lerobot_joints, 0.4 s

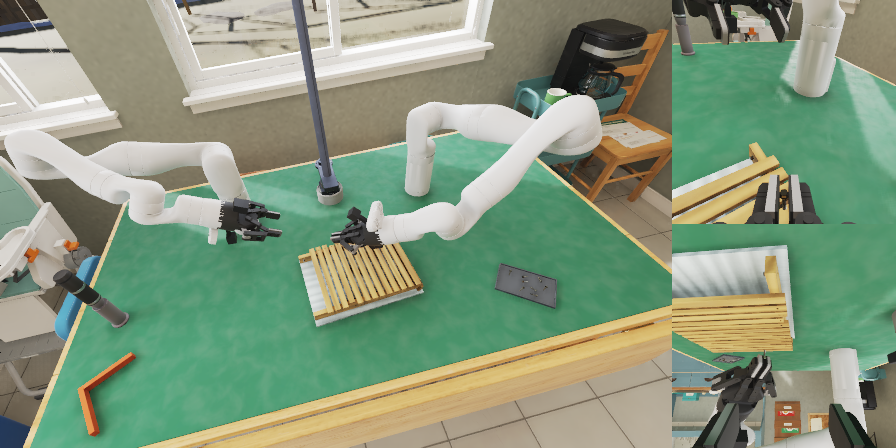R joints -81 70 -86 140 -161 -32 -106, 277 -199 190, 1 87 -50, -100 1 0, 62. L joints -20 72 -61 110 -11 35 106, 321 -26 123, -47 -77 -43, -88 47 10, 6. Camera 908 -95 795, -69 8 -72, 21 97 -10
{"right_j1.pos": -80.7, "right_j2.pos": 70.2, "right_j3.pos": -85.9, "right_j4.pos": 140.4, "right_j5.pos": -160.8, "right_j6.pos": -31.6, "right_j7.pos": -106.0, "right_grip.pos": 73, "left_j1.pos": -20.4, "left_j2.pos": 71.7, "left_j3.pos": -60.5, "left_j4.pos": 110.1, "left_j5.pos": -11.5, "left_j6.pos": 34.7, "left_j7.pos": 105.7, "left_grip.pos": 7}

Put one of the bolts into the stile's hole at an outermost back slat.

{"right_j1.pos": -80.7, "right_j2.pos": 70.2, "right_j3.pos": -85.9, "right_j4.pos": 140.4, "right_j5.pos": -160.8, "right_j6.pos": -31.6, "right_j7.pos": -106.0, "right_grip.pos": 73, "left_j1.pos": -17.2, "left_j2.pos": 83.0, "left_j3.pos": -62.6, "left_j4.pos": 109.8, "left_j5.pos": -8.8, "left_j6.pos": 27.8, "left_j7.pos": 113.0, "left_grip.pos": 0}
